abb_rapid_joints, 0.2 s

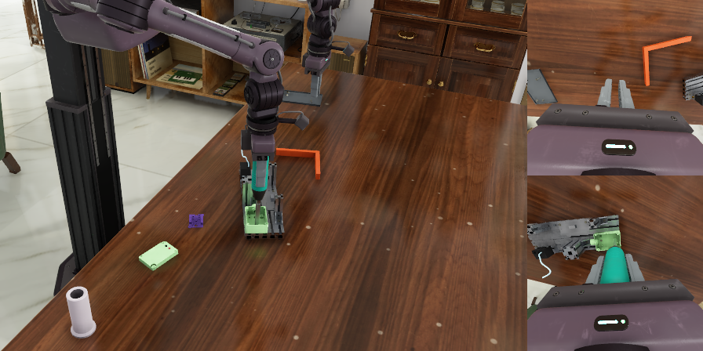R joints 101 33 -124 84 -63 12 -65, 544 -220 179, 0 -1 -100, 43 -90 1, 36. L joints 89 49 -105 84 -74 1 -56, 526 302 173, 0 -1 -100, -2 -100 0, 12. Torso joints 803. Base. Camera 901 -1229 873, -27 79 -54, 93 35 4
T_ROB_R: MoveAbsJ [101.4,33.4,-124.0,83.8,-63.3,12.1,-65.3], vmax, fine, tool0;
T_ROB_R: g_MoveTo 36.1;
T_ROB_L: MoveAbsJ [89.5,49.4,-105.4,84.0,-73.8,1.2,-56.3], vmax, fine, tool0;
T_ROB_L: g_MoveTo 11.9;
Set_torso [803.1];
Set_base [0.0,0.0,0.0];

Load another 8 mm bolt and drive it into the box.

T_ROB_R: MoveAbsJ [101.2,33.3,-124.1,83.6,-63.1,12.0,-65.3], vmax, fine, tool0;
T_ROB_R: g_MoveTo 26.2;
T_ROB_L: MoveAbsJ [89.5,49.4,-105.4,84.1,-73.8,1.2,-56.3], vmax, fine, tool0;
Set_base [-0.2,-0.2,0.0];
